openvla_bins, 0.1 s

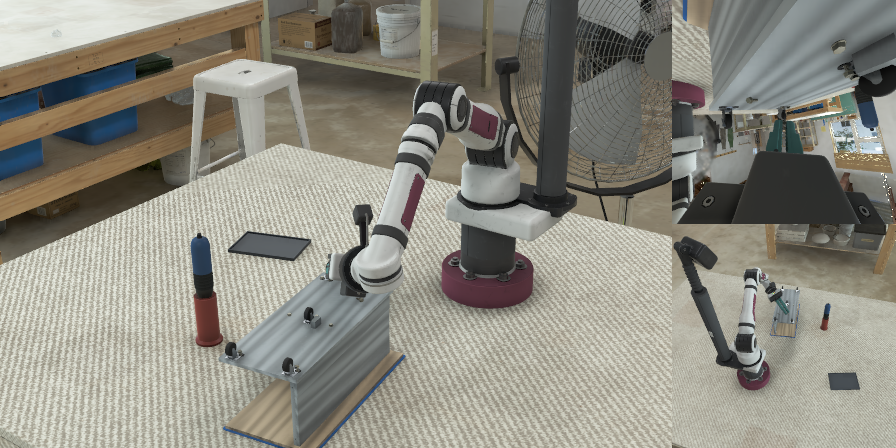R 1 74 1607, -25 5 97, -96 -12 -24, 5. Camera 887, -3 -91 -41

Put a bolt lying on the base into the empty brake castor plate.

130 127 130 119 136 151 14
